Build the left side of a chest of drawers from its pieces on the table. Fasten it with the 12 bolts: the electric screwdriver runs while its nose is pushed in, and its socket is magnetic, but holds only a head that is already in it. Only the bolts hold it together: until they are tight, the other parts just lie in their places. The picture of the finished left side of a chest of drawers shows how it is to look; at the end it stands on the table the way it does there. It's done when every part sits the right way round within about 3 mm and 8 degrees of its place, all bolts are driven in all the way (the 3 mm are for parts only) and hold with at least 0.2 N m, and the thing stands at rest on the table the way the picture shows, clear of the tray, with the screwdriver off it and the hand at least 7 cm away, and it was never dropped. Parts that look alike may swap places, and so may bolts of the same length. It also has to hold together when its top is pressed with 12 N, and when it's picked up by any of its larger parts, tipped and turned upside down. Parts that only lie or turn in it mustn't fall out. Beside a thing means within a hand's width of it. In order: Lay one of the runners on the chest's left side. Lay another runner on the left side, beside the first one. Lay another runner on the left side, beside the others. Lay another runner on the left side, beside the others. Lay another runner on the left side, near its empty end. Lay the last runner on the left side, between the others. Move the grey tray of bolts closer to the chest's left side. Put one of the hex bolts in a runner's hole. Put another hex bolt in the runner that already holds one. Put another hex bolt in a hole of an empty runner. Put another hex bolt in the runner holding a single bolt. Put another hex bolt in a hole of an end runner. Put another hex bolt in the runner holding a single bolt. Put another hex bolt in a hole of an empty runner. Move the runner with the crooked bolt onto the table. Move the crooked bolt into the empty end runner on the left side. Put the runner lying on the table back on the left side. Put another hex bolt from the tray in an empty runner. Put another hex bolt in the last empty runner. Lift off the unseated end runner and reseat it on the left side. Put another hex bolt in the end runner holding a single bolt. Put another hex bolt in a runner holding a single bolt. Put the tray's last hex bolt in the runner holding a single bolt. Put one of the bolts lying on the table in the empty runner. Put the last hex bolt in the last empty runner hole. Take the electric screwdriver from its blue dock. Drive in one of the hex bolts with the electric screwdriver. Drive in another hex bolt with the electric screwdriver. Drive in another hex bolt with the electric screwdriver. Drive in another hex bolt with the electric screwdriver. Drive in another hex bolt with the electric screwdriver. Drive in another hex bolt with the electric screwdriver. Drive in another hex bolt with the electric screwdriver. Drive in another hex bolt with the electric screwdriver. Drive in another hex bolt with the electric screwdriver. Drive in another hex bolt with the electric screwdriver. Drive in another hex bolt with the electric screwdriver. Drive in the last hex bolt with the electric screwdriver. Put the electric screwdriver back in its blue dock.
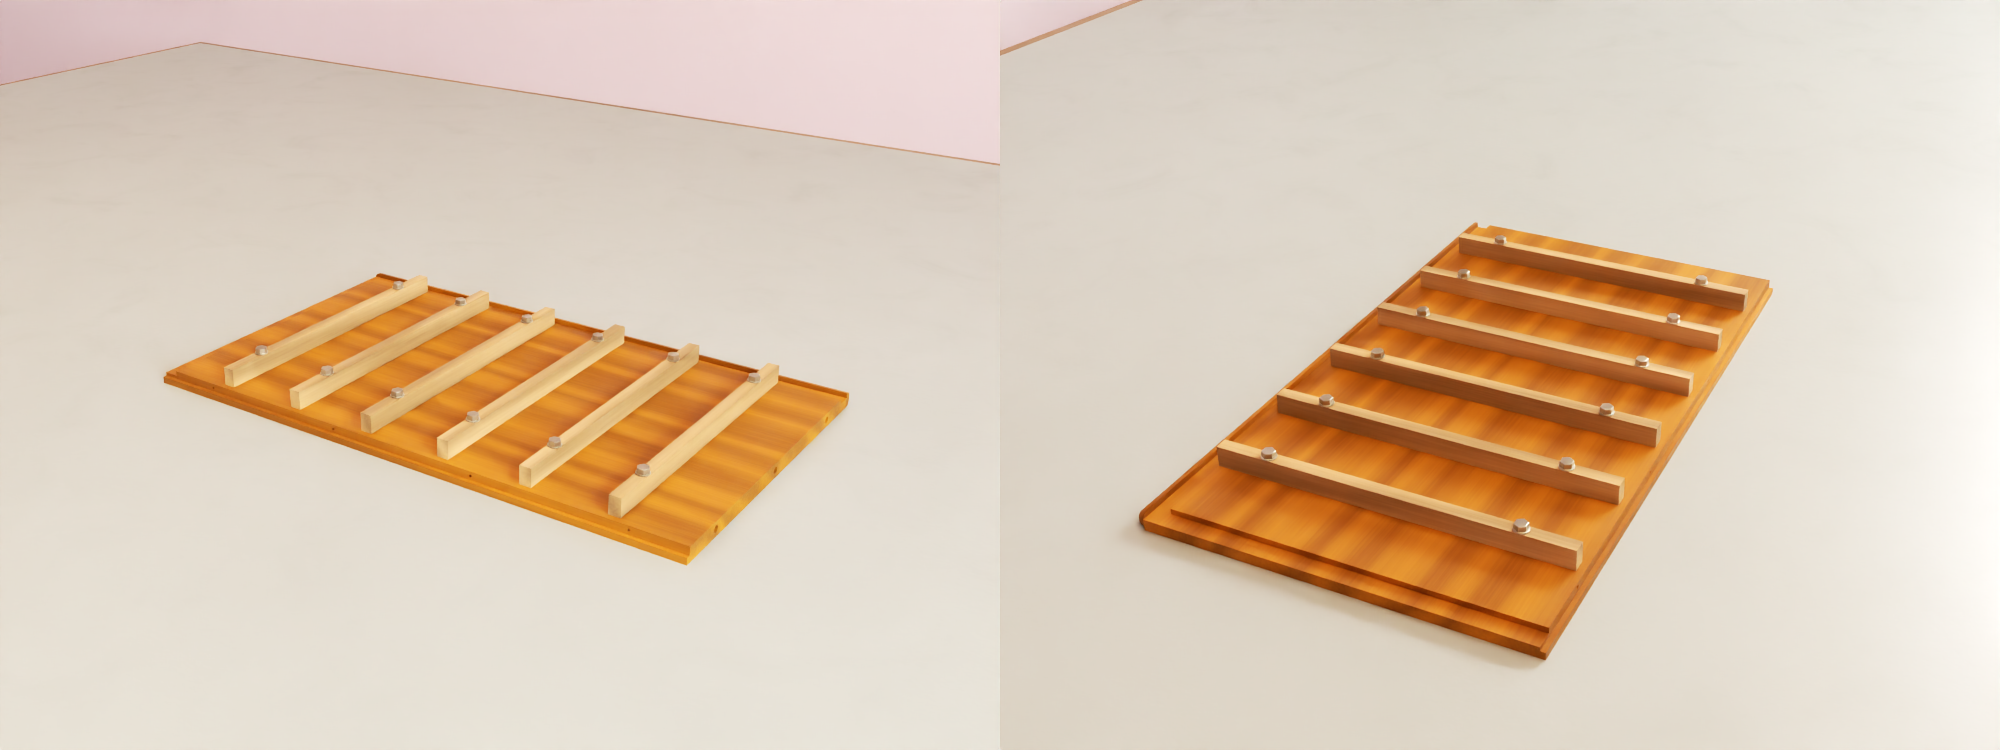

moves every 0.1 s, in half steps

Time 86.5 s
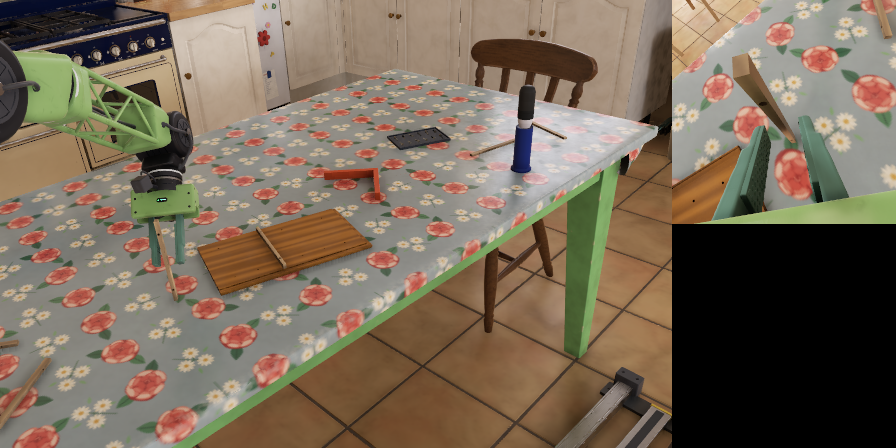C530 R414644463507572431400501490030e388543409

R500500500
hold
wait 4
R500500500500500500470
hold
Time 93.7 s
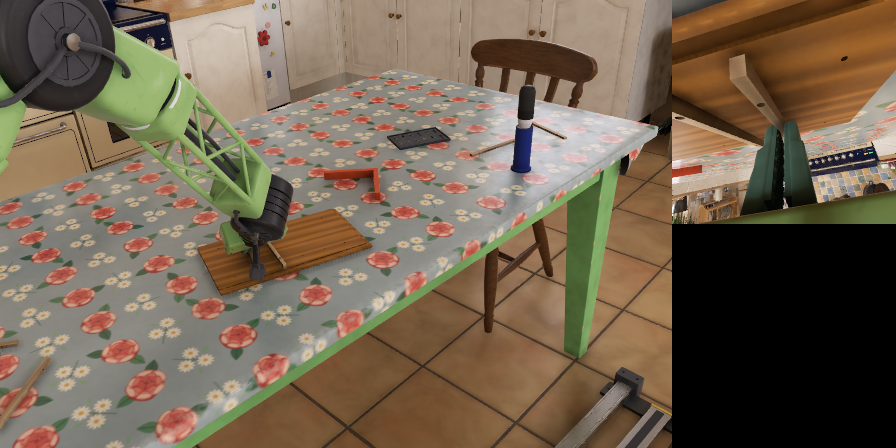C530 R442657499470570565409500458004e425527389

hold
R500502498
R500502498
R500504500
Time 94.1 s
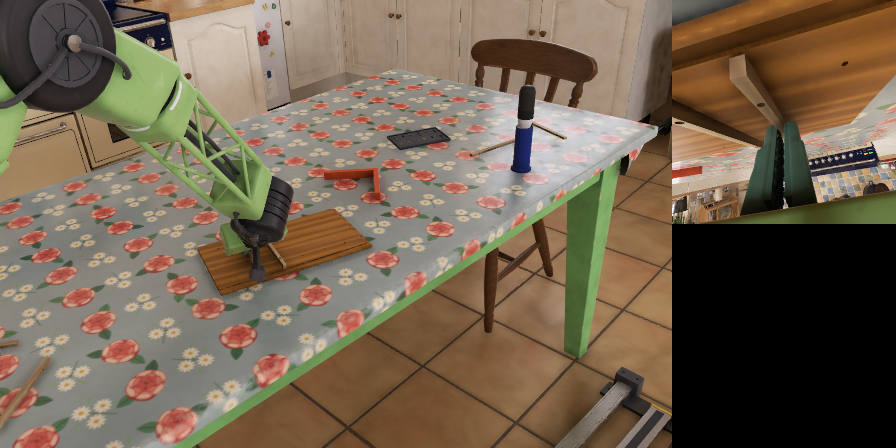C530 R442658499470570565409500458004e425527389

hold
R500502500
R500504498
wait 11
R500504500500500500514
R500504500500500500512
hold
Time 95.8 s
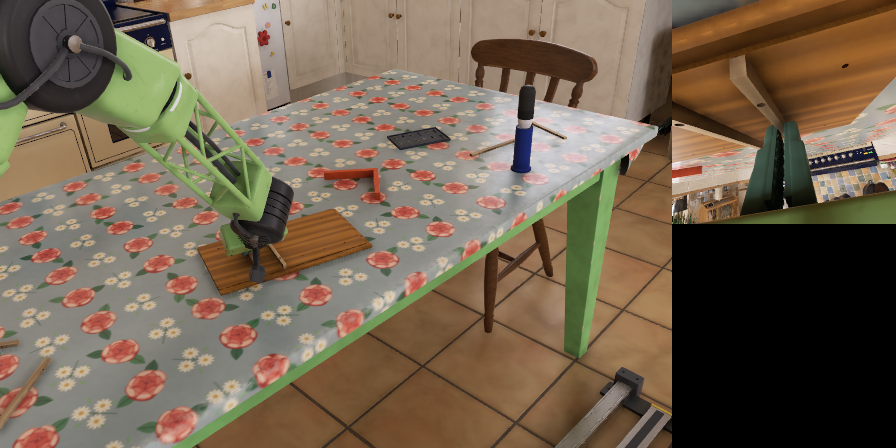C530 R442658499470570565409500458004e425528389

hold
hold
hold
hold
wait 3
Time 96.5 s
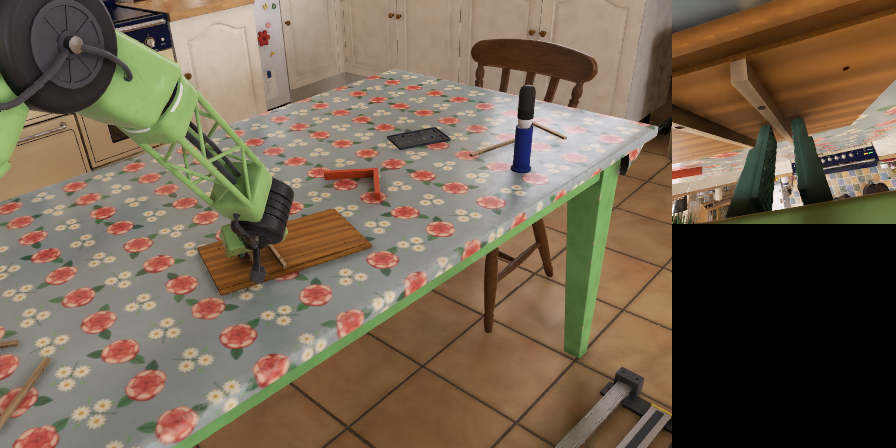C530 R442658499470570565409500458018e425528389

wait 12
R500496500
R500490502
R500478500
R498468498500498500500
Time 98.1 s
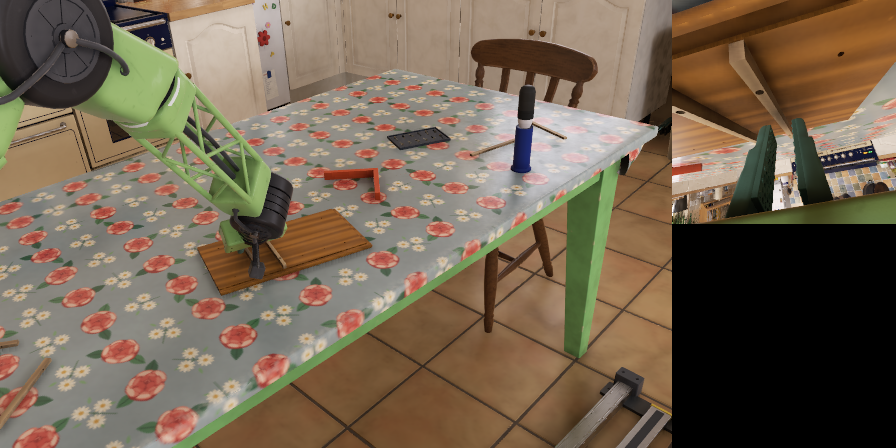C530 R441656499470570565409500458018e425526389

R493462491500492500500
R488464486500486500500
R478474473500478500500
R468488463500470500500
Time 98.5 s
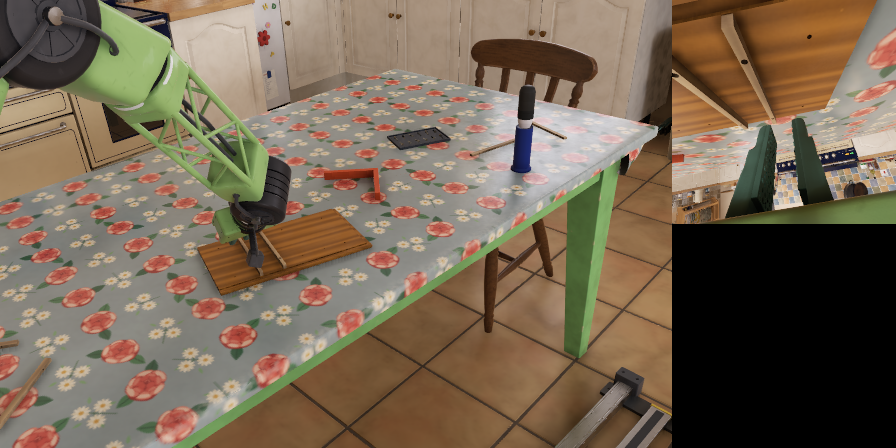C530 R438649494462570561415500447018e424521386

R463498457500466502500
R460500454500462502500
R458500452500462500500
R458500452498460500500
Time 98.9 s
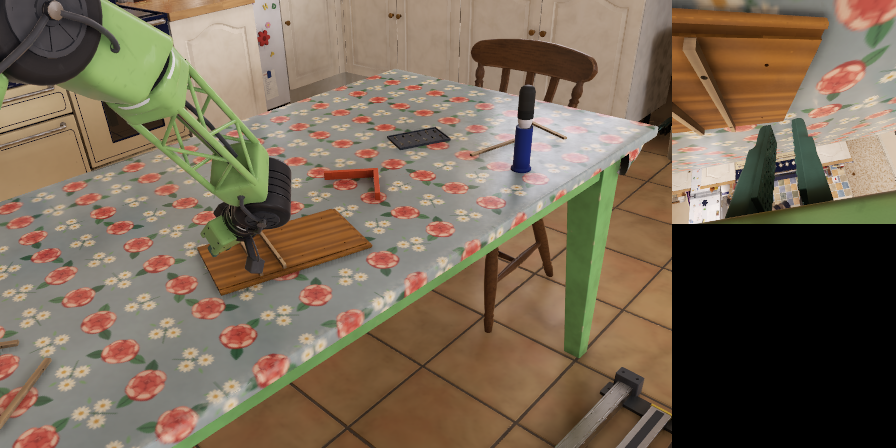C530 R429648484448570549432501427018e425520385

R458500452498460500500
R460502452500460500500
R458500450500462500500
R459502448498462502500
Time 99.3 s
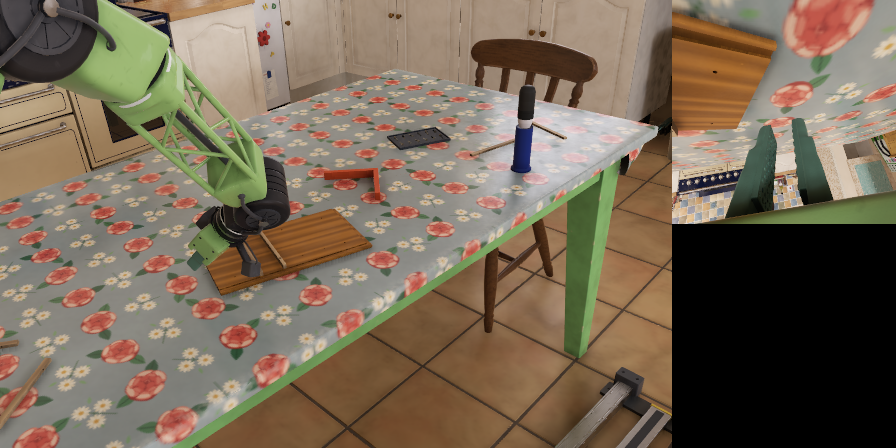C530 R421649474436570533455501411018e424519385

R459502448498460502500
R460502450500460500500
R460500452500460500500
R462500451500460500500
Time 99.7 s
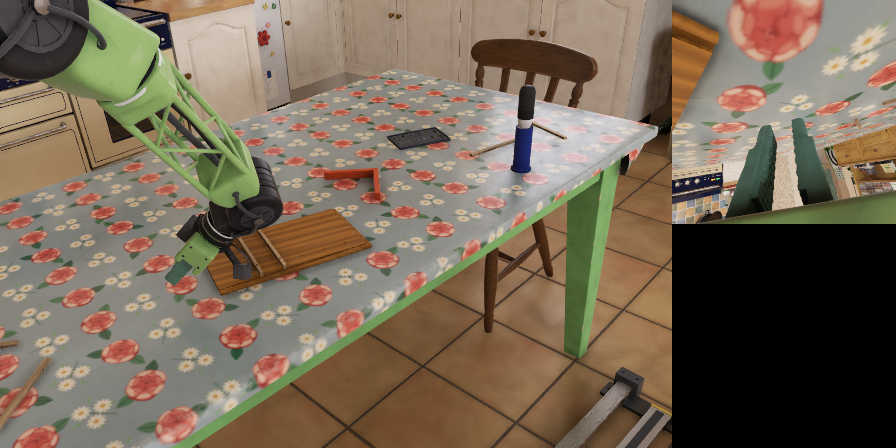C530 R413649463430570513482500402018e422519386

R464500451498460500500
R460498450498462500500
R460500452500462500500
R462502451500460500500
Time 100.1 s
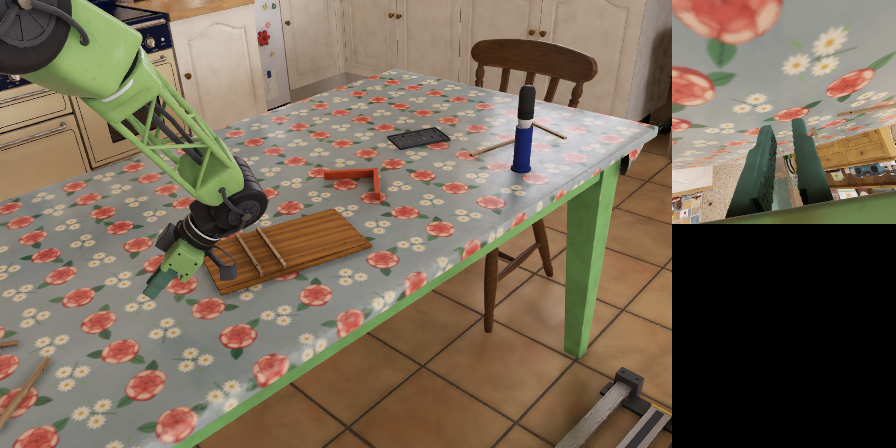C530 R405649452429570493510501400018e418518387

R462502451498460500500
R460502452498462500500
R462502453500462500500
R462502453500460500500
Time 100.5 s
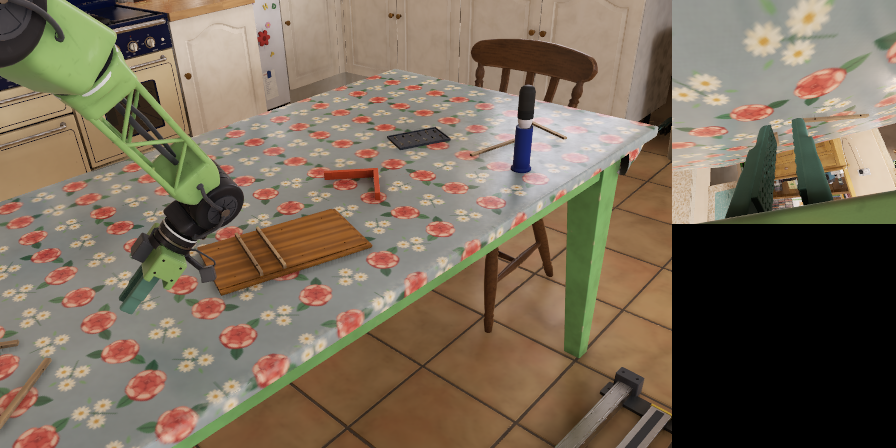C530 R398649442434570474537501407018e411516390

R462502453498460500500
R464502453498462500500
R464500451500462500500
R464500449500462500500
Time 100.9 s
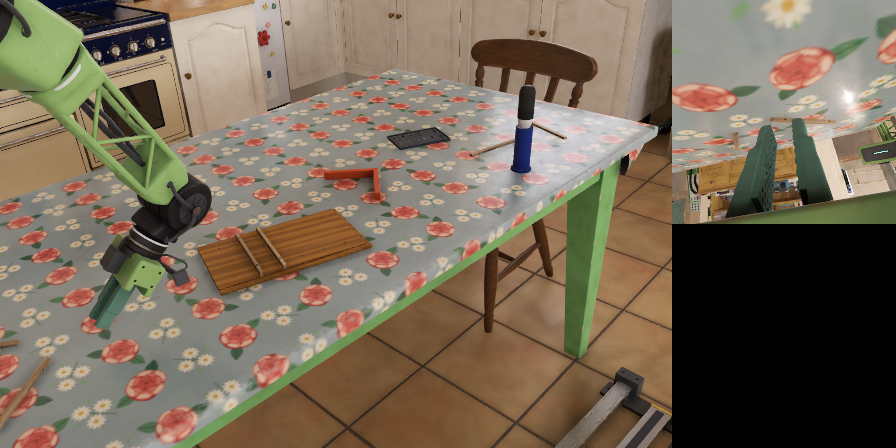C530 R390650432443570456562501421018e402515392

R464498453500462500500
R467498455498460500500
R467498455500460498500
R466500453500462498500
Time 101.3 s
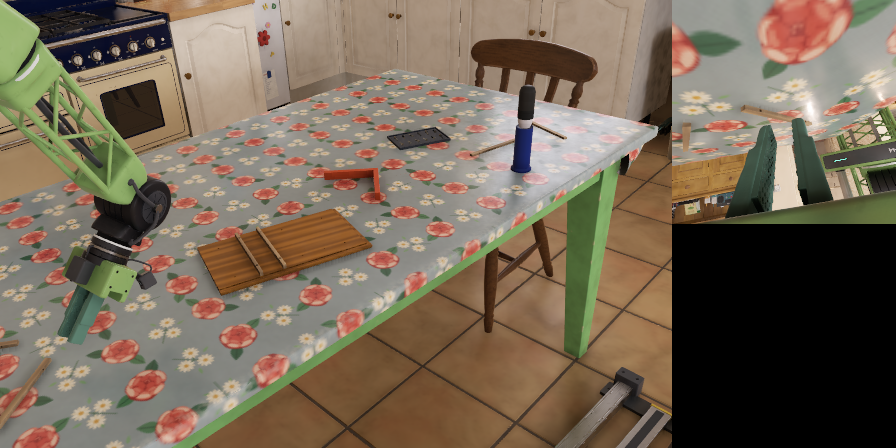C530 R383650422458570442581500442018e392511393

R464500451500462500500
R462502451498462500500
R462500451498462500500
R466500453500462500500
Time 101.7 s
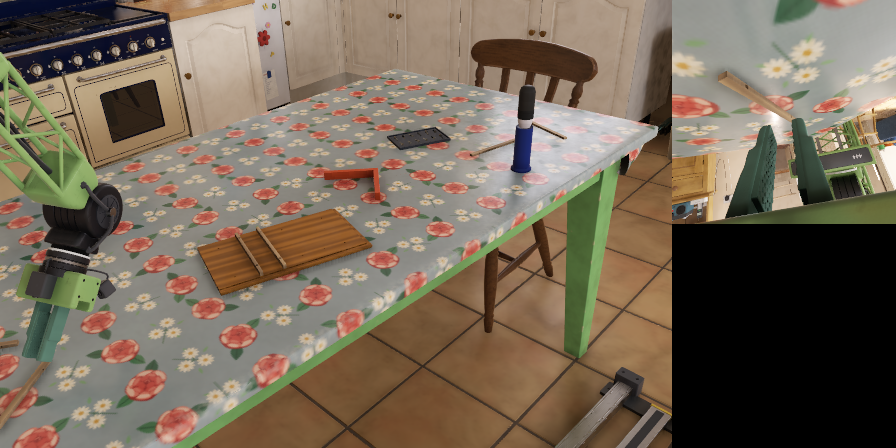C530 R375650411476570433594500466018e380508393

R471498460500466500500
R477498467500470498500
R482498477500478498500
R485498484500486500500
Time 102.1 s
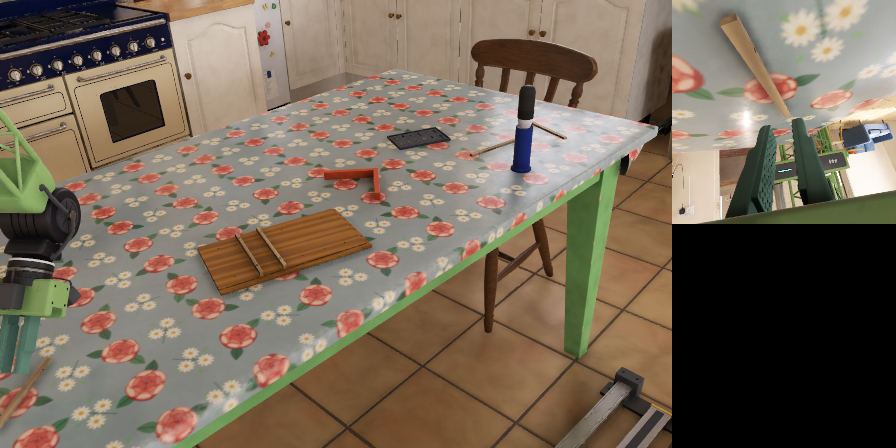C530 R370649405490570429599500485018e370504393

R493500493500492500500
R497500496
hold
hold
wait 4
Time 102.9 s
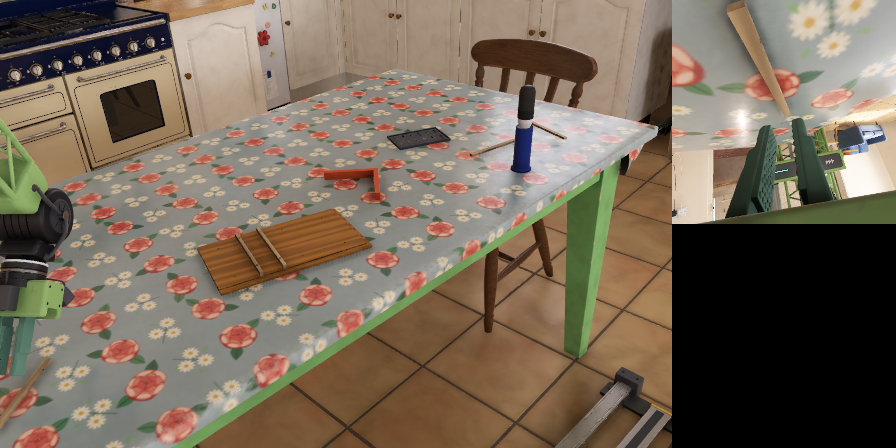C530 R370649404491570429599500488018e368504392

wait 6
R500506500
R500514498
R499528496
R501538494
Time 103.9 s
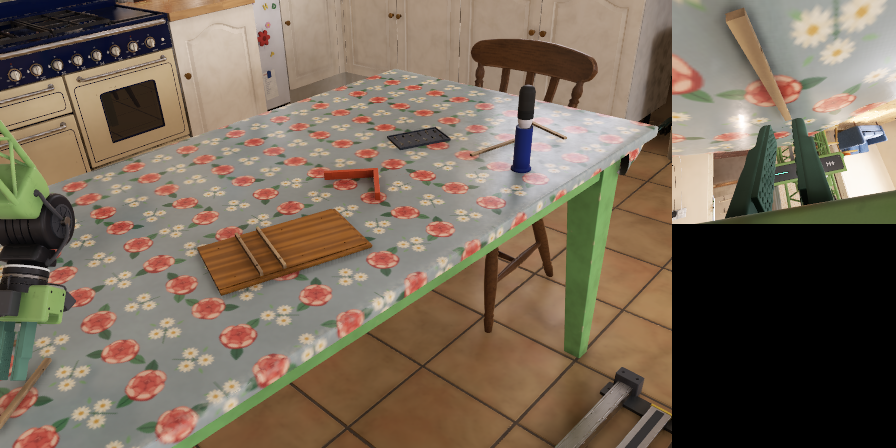C530 R370651404491570429599500487018e368506394

R501538496
R502528498
R500520498
R500514500
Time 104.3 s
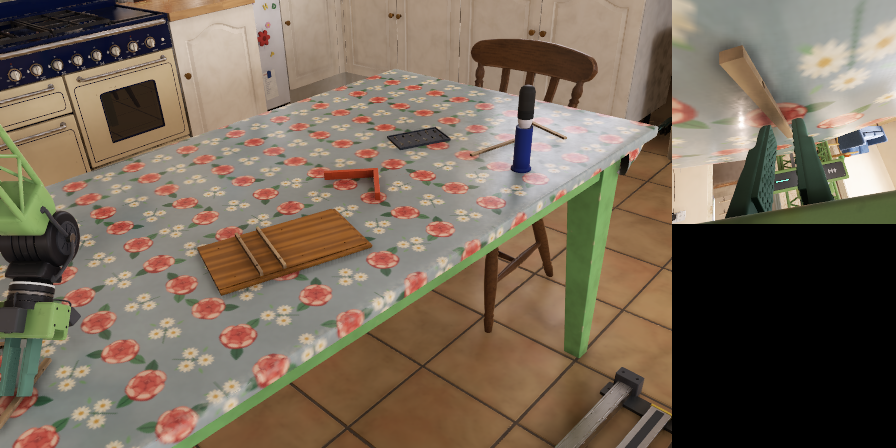C530 R370659403491570429599500487018e369510397

R498510500
R498506500
R498504500
hold
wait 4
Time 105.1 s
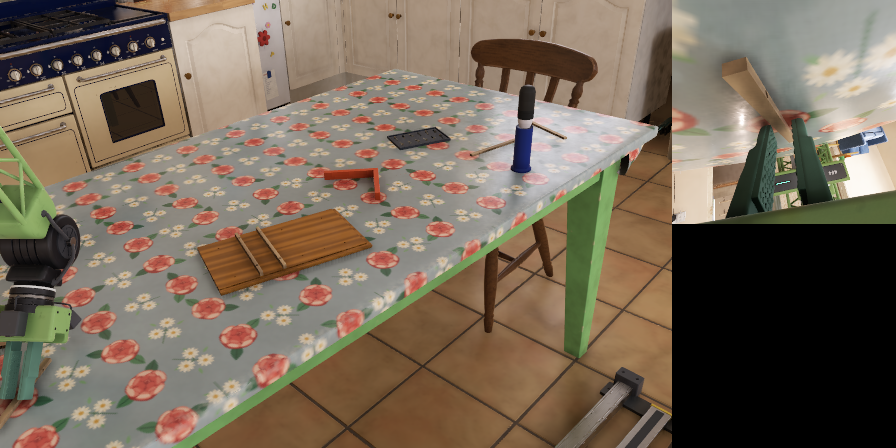C530 R370660403491570429599500488018e369511397

hold
R500504500500500500491
R500504500500500500491
R500504500500500500483
hold
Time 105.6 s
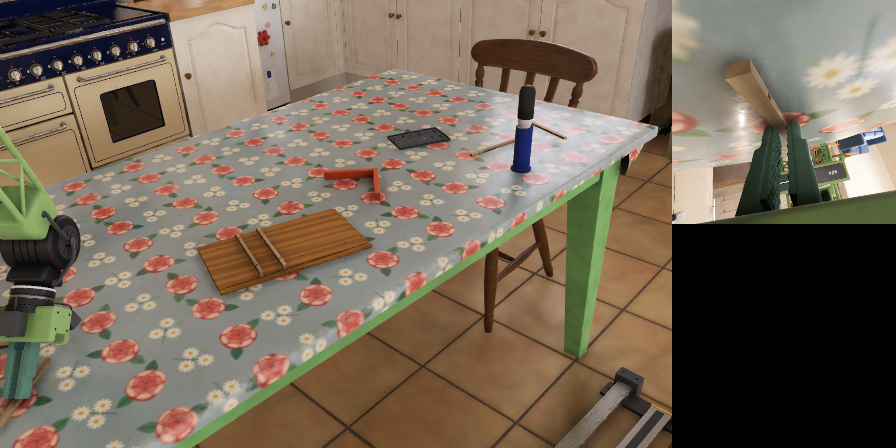C530 R370660403491570429599500488009e369512398

hold
hold
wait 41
R500498500
R498492500
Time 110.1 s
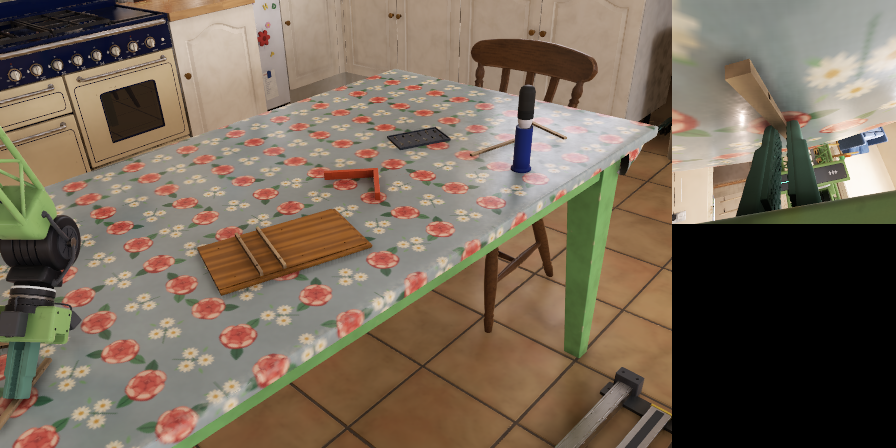C530 R370660403491570429599500487008e369512398

R498484502502500500500
R501474506504500499500
R506466513507504495500
R510462525513508492500
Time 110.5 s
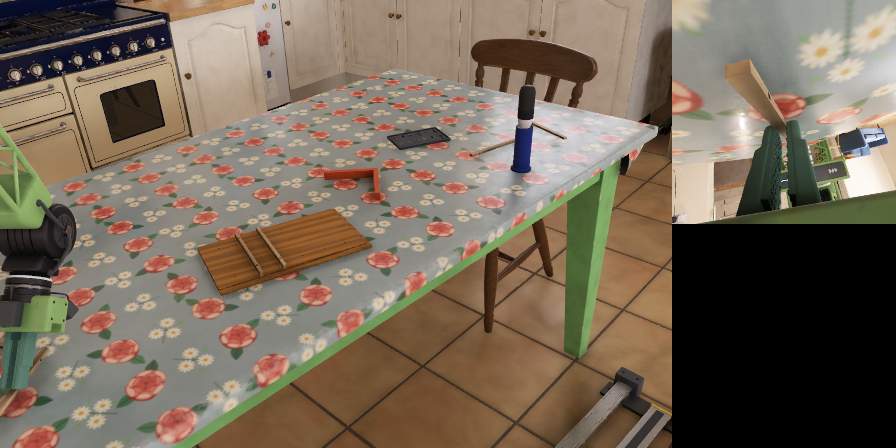C530 R370655405492572431599499486008e368507394

R516464538518510487500
R522464549524512484500
R527468556527514481500
R530470560529516481500
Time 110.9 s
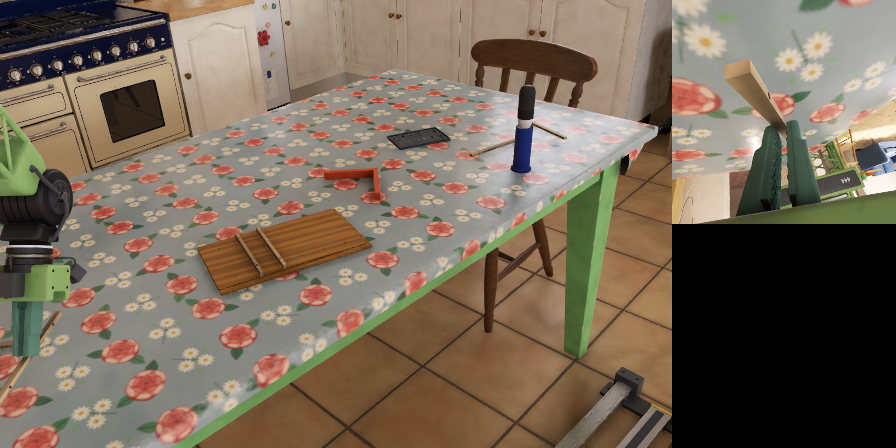C530 R374648414495583444597491477008e369497388

R530476562529516481500
R528482560529516481500
R527486558529516481500
R529484558531516479500
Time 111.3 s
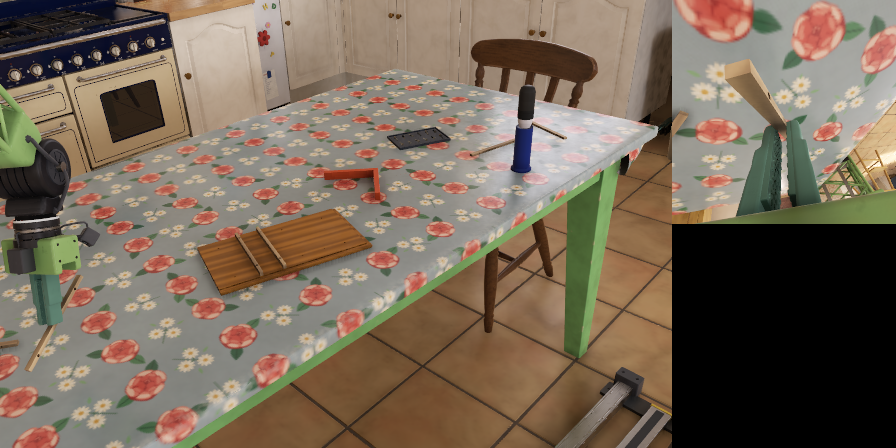C530 R380643427501593463591484463008e370491382

R534484559531516479500
R532488562531516481500
R530488564529516481500
R530484564529516479500
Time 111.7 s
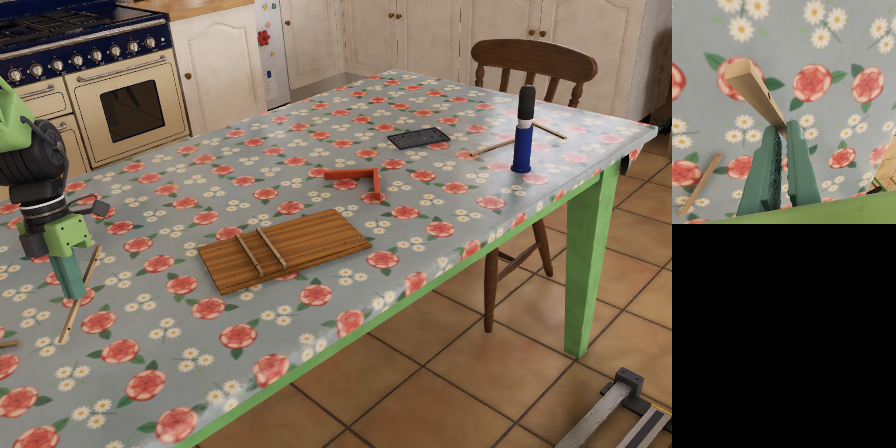C530 R387640440511598483583481448008e369487379

R530486562529514479500
R528490560531514479500
R528492560531516479500
R528494560529516481500
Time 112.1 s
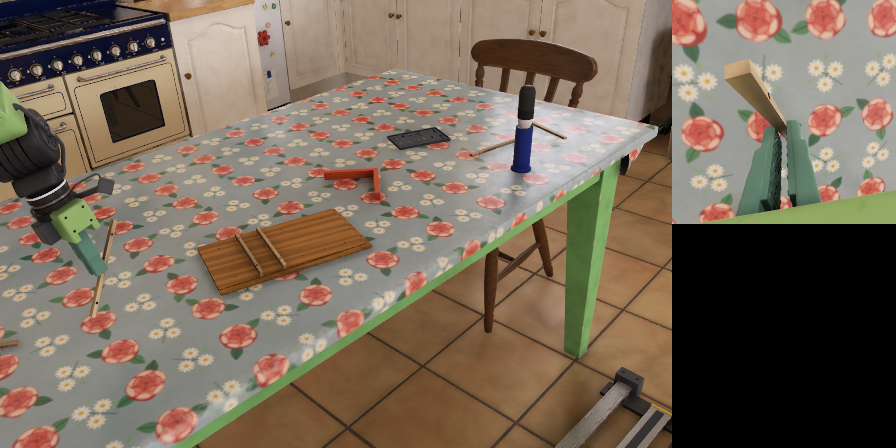C530 R393637453525597502574482435008e368487379

R530496562529516481500
R530496562529516479500
R530496562531516479500
R532500560531516479500
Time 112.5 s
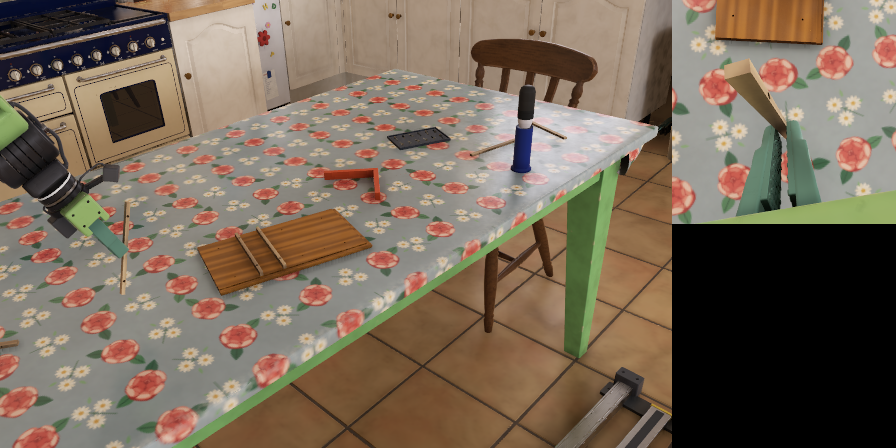C530 R400636466540590518563488423008e366490382

R531504558529514479500
R529506558529514479500
R527508554527514481500
R522516547522512484500
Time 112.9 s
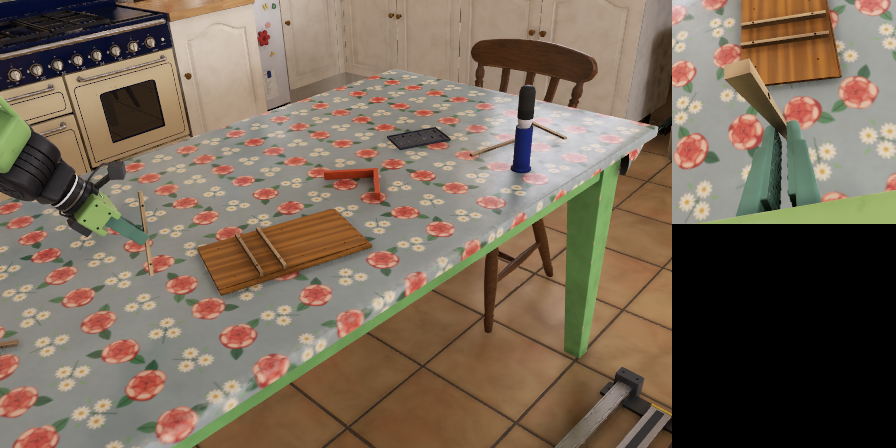C530 R405637477552580530554496416008e365497388

R516522536516508487500
R511522520511506490500
R507520509
R502516502
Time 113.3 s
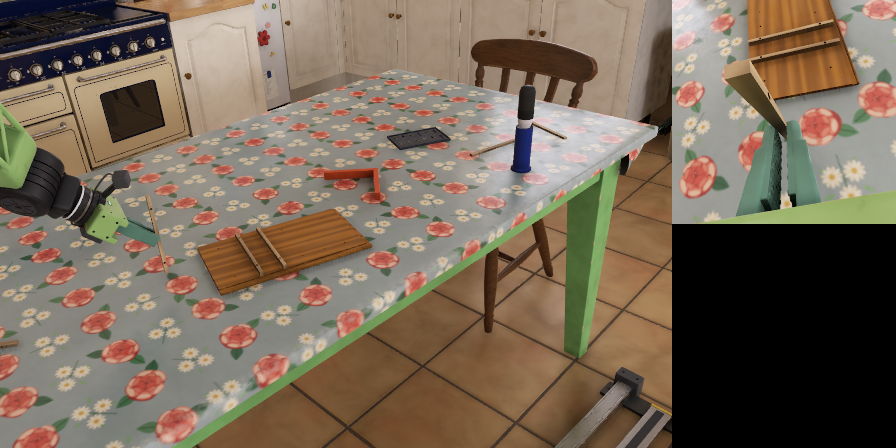C530 R408641483560572534549501413008e364504393

R502512500
R502508498
R502506498
hold
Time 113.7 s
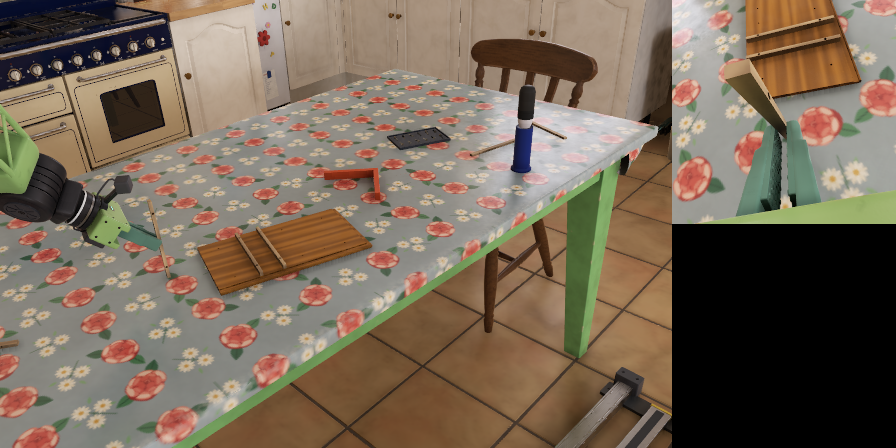C530 R409643483560572534549501413008e364505394

R500502500
hold
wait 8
R500500500500500500522
hold
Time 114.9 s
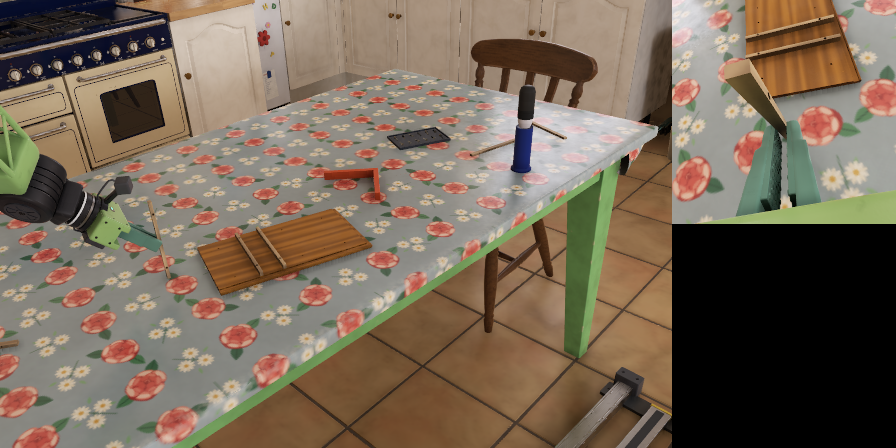C530 R409644483560572534549501413008e364505394

hold
hold
hold
R502500500500504500500
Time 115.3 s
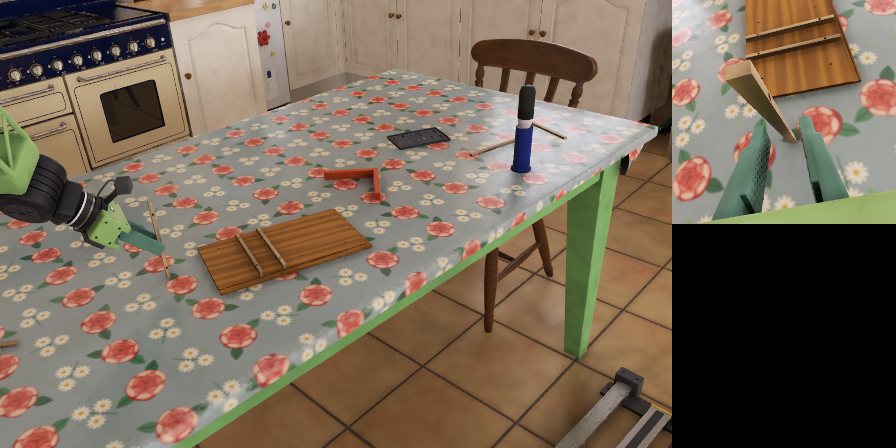C530 R409644483560572534548501413030e364505394

R502500500500512500500
R502500500500520500500
R500500500500526500500
R500500498500532500500
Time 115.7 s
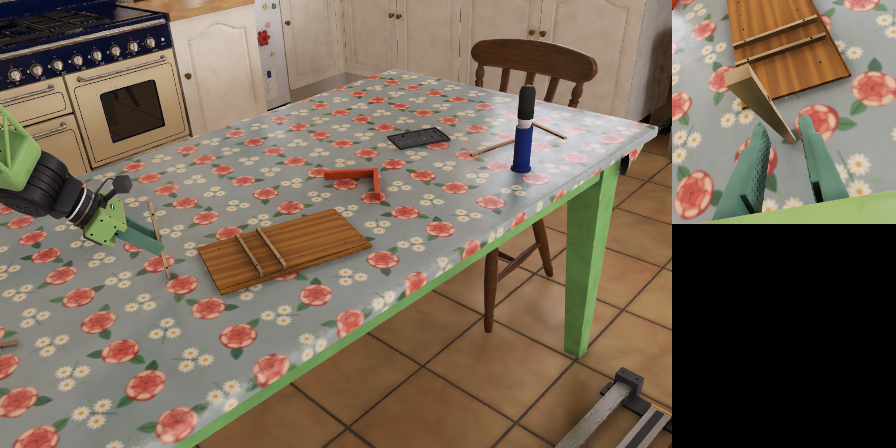C530 R409643483565572524534501406030e363508396

R498500498500538500500
R498500498500540500500
R500500498500538498500
R502502498500538498500
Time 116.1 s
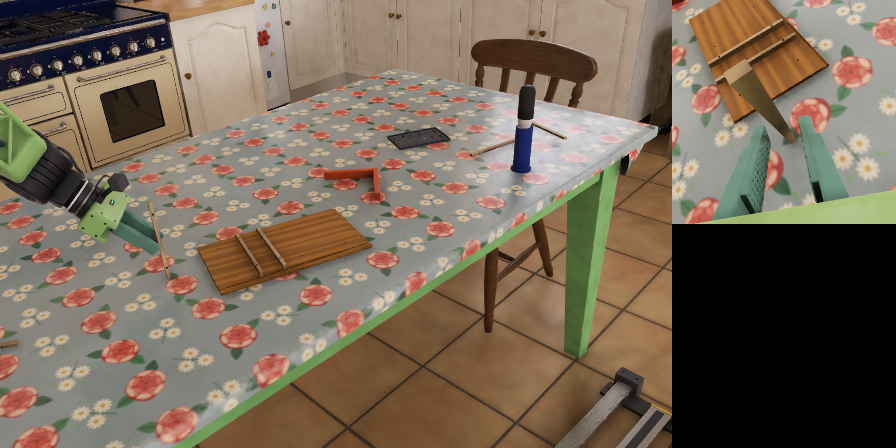C530 R409644482569572505506501400030e360514400

R502502500500538500500
R502500500500538500500
R502502498500540500500
R500504498500540498500
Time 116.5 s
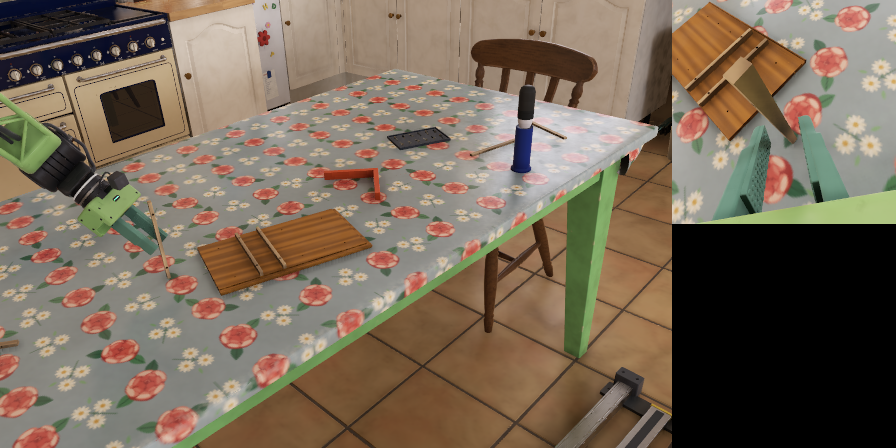C530 R408644482568572488481501402030e361522404

R500502498500538498500
R500500500498538500500
R502500498500538500500
R500500498500538500500
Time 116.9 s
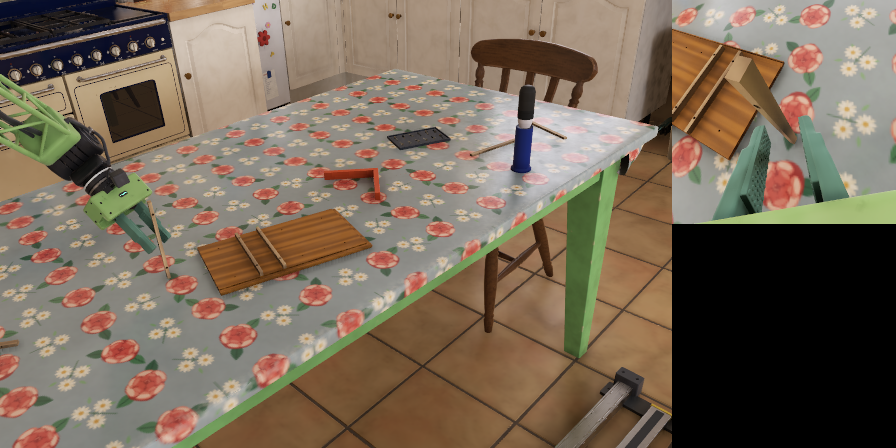C530 R408644482561572467451501413030e363531409

R498500498500538500500
R500502500498538500500
R500502498498538500500
R500502498500540500500
